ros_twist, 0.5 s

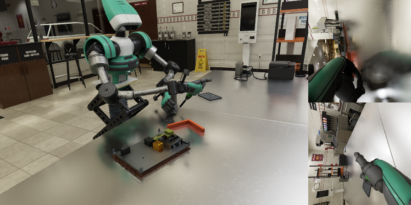R 596 6 186, -17 96 20, 81 26 -53, 0, tips 66 95 80, 22 46 77, 5 44 77, -11 42 75, -29 45 75. L 495 -105 3, 75 0 -66, 0 100 0, 0, tips 18 -39 106, 19 -51 108, 7 -44 66, -10 -42 59, -22 -41 53. Base. Camera 1034 -1159 484, -51 80 -32, 85 52 -6

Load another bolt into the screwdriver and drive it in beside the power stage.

right_twist: {linear: {x: 0.000, y: 0.000, z: 0.000}, angular: {x: 0.00, y: 0.00, z: 0.00}}
right_gripper: {position: 0.000}
right_thumb: {thumb_x: 0.000, thumb_y: 0.000, thumb_z: 0.000}
right_index: {index_x: 0.000, index_y: 0.000, index_z: 0.000}
right_middle: {middle_x: 0.000, middle_y: 0.000, middle_z: 0.000}
right_ring: {ring_x: 0.000, ring_y: 0.000, ring_z: 0.000}
right_little: {little_x: 0.000, little_y: 0.000, little_z: 0.000}
left_twist: {linear: {x: 0.000, y: 0.000, z: 0.000}, angular: {x: 0.00, y: 0.00, z: 0.00}}
left_gripper: {position: 0.000}
left_thumb: {thumb_x: 0.000, thumb_y: 0.000, thumb_z: 0.000}
left_index: {index_x: 0.000, index_y: 0.002, index_z: 0.000}
left_middle: {middle_x: 0.000, middle_y: 0.000, middle_z: 0.000}
left_ring: {ring_x: 0.000, ring_y: 0.000, ring_z: 0.000}
left_little: {little_x: 0.000, little_y: 0.000, little_z: 0.000}
cmd_vel: {linear: {x: 0.000, y: 0.000}, angular: {z: 0.000}}
